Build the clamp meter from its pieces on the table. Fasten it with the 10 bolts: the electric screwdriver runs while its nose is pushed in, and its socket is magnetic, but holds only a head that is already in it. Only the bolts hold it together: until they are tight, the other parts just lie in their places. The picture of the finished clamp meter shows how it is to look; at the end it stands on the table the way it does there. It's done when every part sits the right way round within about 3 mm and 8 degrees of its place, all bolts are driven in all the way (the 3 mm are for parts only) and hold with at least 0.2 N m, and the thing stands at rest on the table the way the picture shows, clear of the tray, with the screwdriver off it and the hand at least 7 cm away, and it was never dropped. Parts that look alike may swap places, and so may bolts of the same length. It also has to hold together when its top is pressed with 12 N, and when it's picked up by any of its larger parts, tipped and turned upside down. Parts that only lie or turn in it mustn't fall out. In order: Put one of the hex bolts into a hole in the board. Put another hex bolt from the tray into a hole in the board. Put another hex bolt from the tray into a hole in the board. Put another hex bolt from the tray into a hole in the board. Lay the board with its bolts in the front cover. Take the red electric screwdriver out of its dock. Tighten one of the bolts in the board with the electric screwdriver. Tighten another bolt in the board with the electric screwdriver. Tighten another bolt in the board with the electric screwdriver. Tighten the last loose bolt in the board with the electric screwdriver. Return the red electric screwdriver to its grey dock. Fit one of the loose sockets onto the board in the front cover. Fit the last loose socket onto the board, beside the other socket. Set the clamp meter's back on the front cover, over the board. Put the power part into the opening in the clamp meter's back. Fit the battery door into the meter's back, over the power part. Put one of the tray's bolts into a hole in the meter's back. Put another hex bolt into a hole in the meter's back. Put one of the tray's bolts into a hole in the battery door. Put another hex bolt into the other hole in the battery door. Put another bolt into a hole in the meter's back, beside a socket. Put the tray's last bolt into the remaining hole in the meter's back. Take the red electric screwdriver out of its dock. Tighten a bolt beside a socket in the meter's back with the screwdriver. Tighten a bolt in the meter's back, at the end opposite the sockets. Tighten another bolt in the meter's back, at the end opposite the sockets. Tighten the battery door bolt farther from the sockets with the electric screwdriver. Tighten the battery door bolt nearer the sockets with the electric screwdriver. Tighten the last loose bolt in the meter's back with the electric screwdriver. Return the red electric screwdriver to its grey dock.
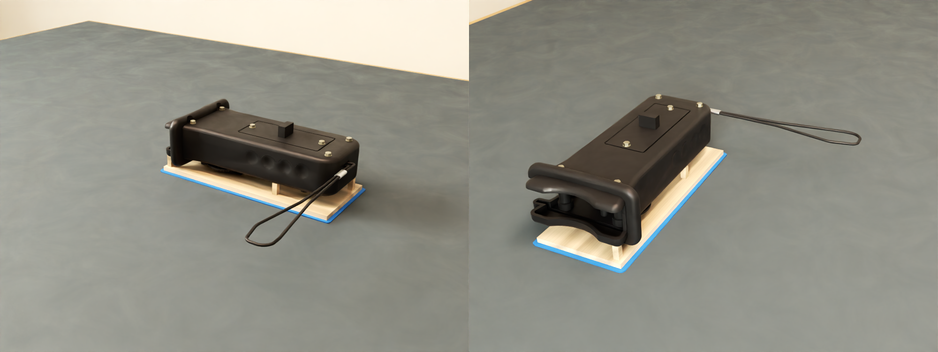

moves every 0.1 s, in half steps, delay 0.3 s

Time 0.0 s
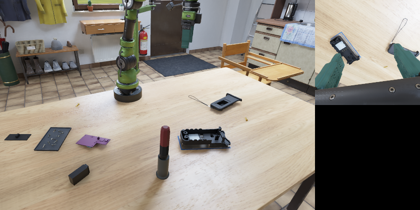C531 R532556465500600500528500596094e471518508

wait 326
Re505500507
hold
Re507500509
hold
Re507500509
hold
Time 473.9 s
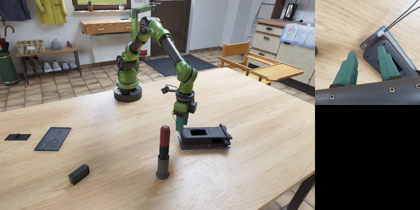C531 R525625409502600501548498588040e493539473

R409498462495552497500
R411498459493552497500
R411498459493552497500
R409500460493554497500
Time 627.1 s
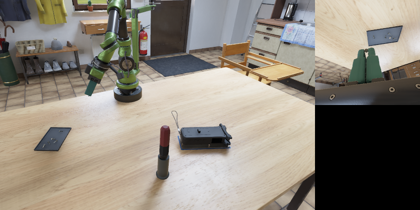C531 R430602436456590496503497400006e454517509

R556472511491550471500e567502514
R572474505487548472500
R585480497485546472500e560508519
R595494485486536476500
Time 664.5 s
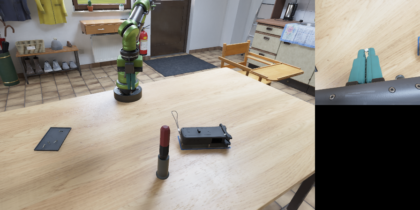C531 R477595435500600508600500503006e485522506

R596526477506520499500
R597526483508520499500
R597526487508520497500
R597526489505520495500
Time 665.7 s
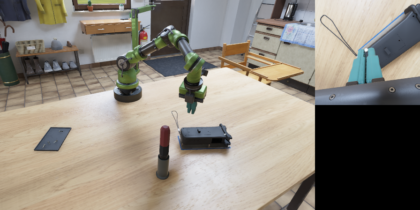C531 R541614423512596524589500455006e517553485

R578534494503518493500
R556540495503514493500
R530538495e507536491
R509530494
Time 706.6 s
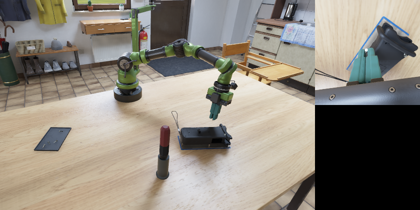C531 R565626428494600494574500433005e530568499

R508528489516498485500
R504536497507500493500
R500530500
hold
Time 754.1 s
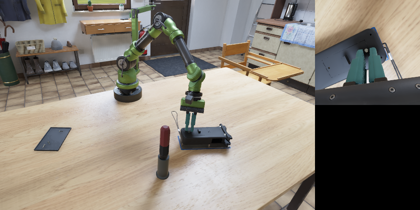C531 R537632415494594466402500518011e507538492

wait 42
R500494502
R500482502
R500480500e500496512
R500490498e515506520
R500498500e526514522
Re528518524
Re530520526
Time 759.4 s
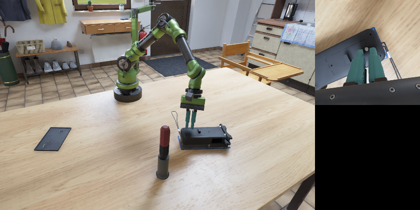C531 R537629415494594466402501518011e512541499

R431458513514522488500
R418460517518528485497
R416460519520530485500
R416458519518530487500
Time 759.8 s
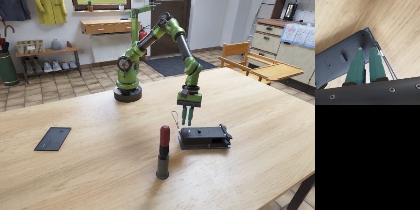C531 R532625417495595470403503524015e510538500

R412460520519530489500
R410462520519532489500
R408464521515532492500
R410464522513532494500e453480511
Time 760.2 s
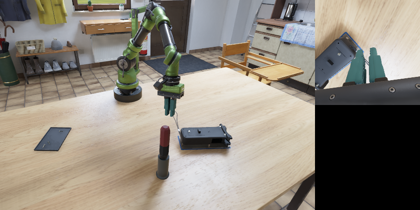C531 R513616421501599484411509546012e495528499

R413462526511534494500
R416460531508534499500
R416458535507534503500
R419458539505534505500
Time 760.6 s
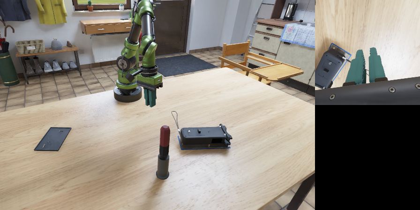C531 R493607425506600495426508567012e483522501

R418460543503534506500
R415462542503532506500
R412468534505532503500
R409478524504532501500
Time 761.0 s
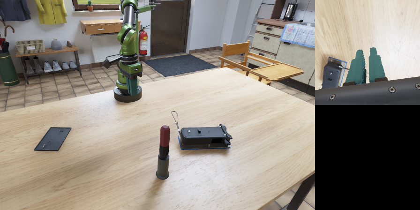C531 R475598433506600498446505584012e465517508

R408500510506526497500
R412518496505520495500e485504492
R422532482503512491500e462512476
R431542470502506490500e432524464
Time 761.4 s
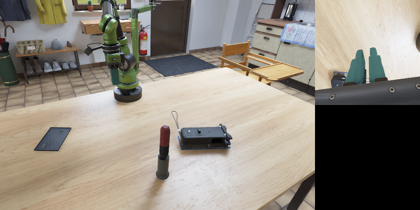C531 R455592441504600500468502595012e440519516

R432552466502504490500
R430558466502504488500
R427560471502504486500
R423560476504504485500
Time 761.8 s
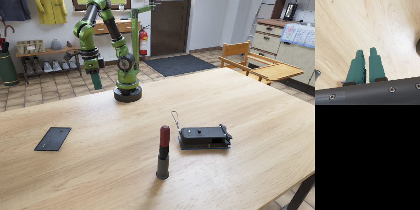C531 R438599437511599503478500598012e431522511

R422560480502504486500
R423558484502504486500
R425556485502506486500
R427556487502506486500
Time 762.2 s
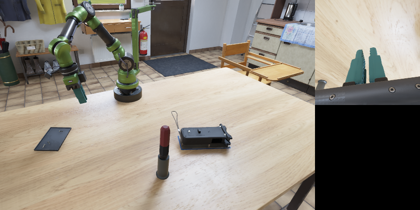C531 R422612431522597505481499598012e413533502

R431554489502504486500
R437552488502502486500
R458552490500502490500
R477552494
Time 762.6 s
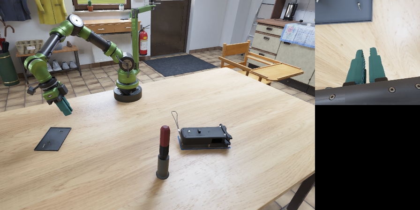C531 R405625428534594506484499599012e400547497

R489546496
R496538499
R498522500
hold
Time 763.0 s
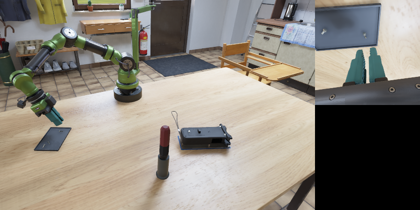C531 R396637426541591507485499599012e393559492

hold
hold
hold
hold
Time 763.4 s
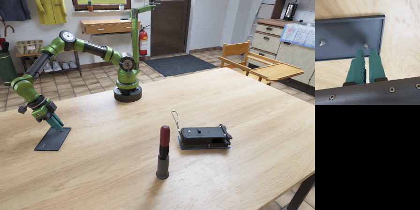C531 R395642426541591506485500599012e392562492

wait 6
R504510499500498500500
R506520501500494500500
R506522501
R502518502500496500500
R500510502
R500504500
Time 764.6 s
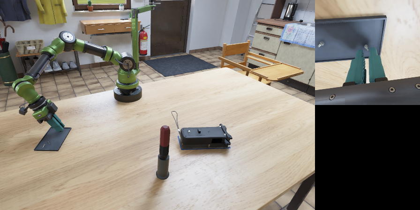C531 R396644426540591507483500599012e392563491

R500504500500500500488
hold
hold
hold
hold
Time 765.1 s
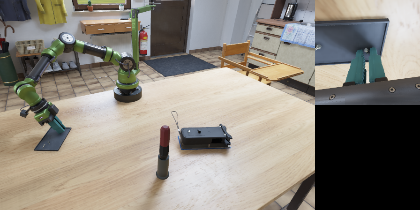C531 R396646426541591508482500598012e391564491

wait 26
R500496502
R500482502
R500474500500508500500
R498476498500518500500e506480511
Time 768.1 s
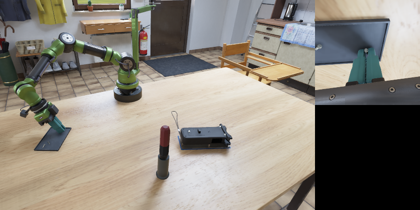C531 R396646426541591508482500598006e391564491

R498484498500532500500
R495492497500546500500
R495496495500556498500
R495496495500560500500
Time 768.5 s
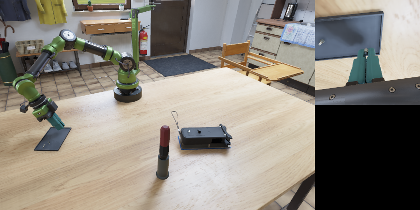C531 R396641426541591504492500600006e392561493

R495498495500558500500
R493498495500556500500
R493498497500548500500
R494502499500538500500e510478515
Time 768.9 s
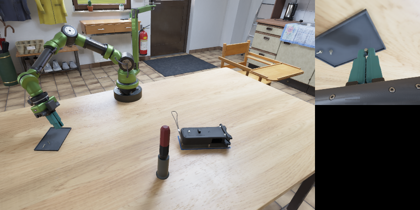C531 R395640425539591487534499594006e392557500

R496512499500524500500
R498522498
R502524500500502500500
R500520500
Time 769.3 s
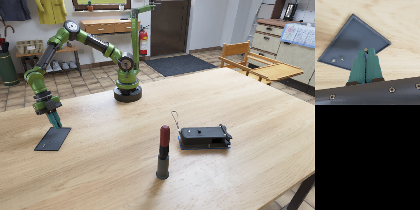C531 R394641424532591475563499578006e394552505

R500514500
R500510500
hold
hold
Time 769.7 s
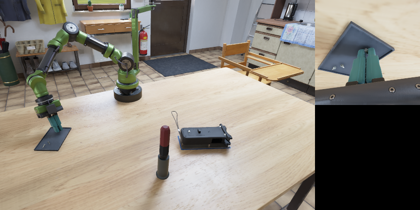C531 R394645424532591474564499577006e393554504

hold
hold
hold
R500502500500500500515
R500502500500500500506
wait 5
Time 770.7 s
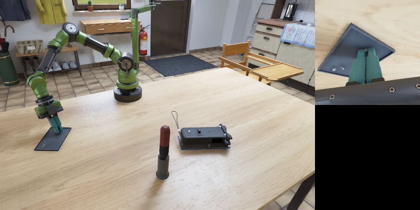C531 R394646424532591474565499576010e392555504

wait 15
R500494498
R500480500498500498500
R498476500490498489500
R496482503482496476500
R496486503475496468500
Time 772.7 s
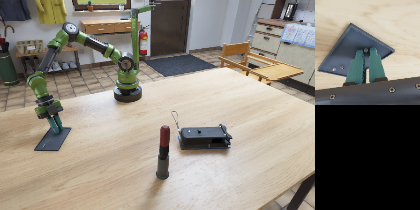C531 R394646424532591474564499576012e393554504

R496484503470498464500
R497486505473498468500
R497488505480498475500
R498492502487498484500
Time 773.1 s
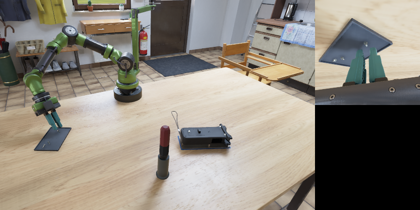C531 R393641424546581464563499578012e388561512

hold
hold
hold
hold
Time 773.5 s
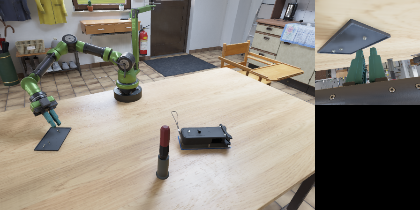C531 R393638425561564453562499579012e384573519

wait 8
R500504500
R500512500
R500520498
R500522498
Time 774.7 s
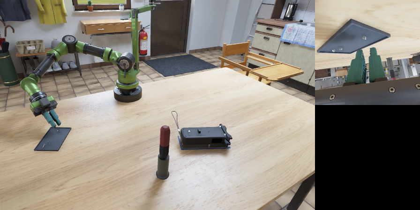C531 R393638425561564453561499579012e384573520

R500522500500502500500
R500518500
R500510500
hold
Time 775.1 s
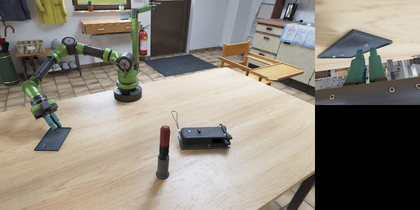C531 R392643425561564453562499579012e383575519

hold
R500500500500500500488
hold
hold
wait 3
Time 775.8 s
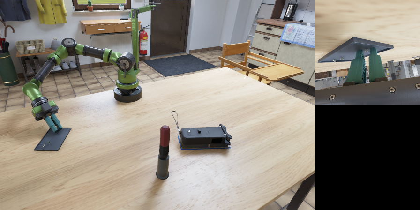C531 R393645425561564453562499578012e383577519

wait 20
R500496500
R500482500
R508466501503498504500
R527454504507494509500
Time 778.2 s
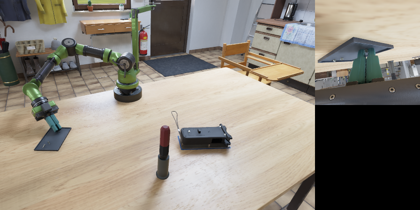C531 R393645425561564453562499578006e383577519

R546446507512490514500e529420489
R560442509516488522500
R571440511518486525500
R575440513518486525500
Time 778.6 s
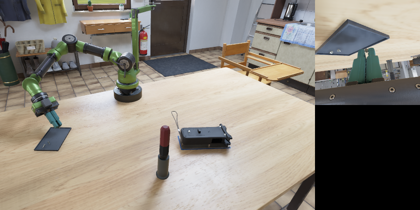C531 R395638425559567455561499580006e384570519

R577440514516484526500
R577440514517484528500
R573440517517486528500
R570442523514486526500
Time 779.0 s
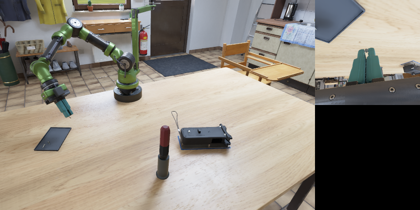C531 R412623428547584472552499586006e399543515

R569442528512486524500
R567438530512488524500
R568438534510486525500
R570440536510484525500
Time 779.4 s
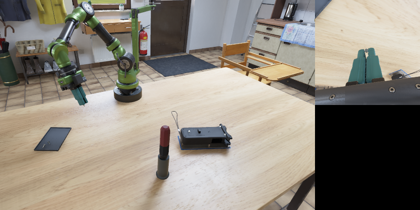C531 R426611432532593485543500590006e413531513

R576444531510482523500
R581458516508478523500
R587476500505470521500
R591496488504464515500
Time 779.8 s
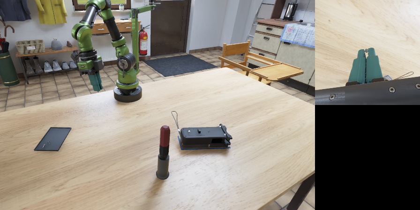C531 R441598439514599495533500594006e435520517

R592510478502464512500
R592522467500462510500
R591528461499460508500
R589530460497460507500
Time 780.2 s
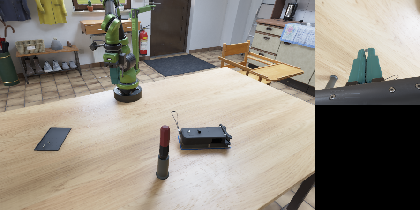C531 R460592440498600501512499599006e446517514

R589532460497462507500
R589532464497460507500
R590532468495460507500
R593532473495458507500
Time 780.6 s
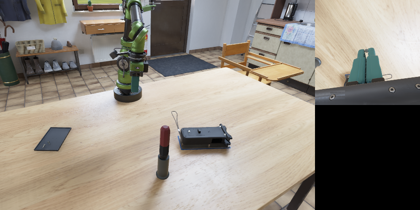C531 R481598432490600499482499598006e473518506

R594532479495458507500
R596532481493458505500
R601532484493456505500e551530492
R599530484493456505500
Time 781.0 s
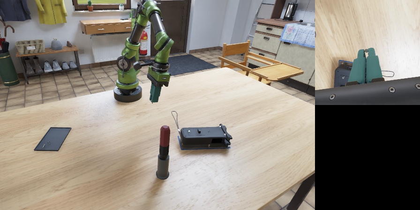C531 R501605426485599493453499588006e489525501

R597528485493456505500
R599528484492454503500
R599530484490454504500
R599530486488454504500e540538496
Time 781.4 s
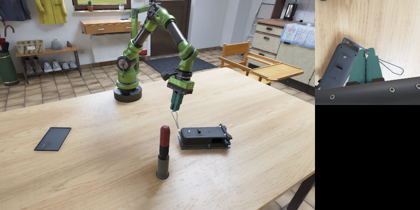C531 R523612422484597483427500568006e501532499

R595530489490454502500
R579536490492462499500
R557538491494472499500
R530536495496486499500
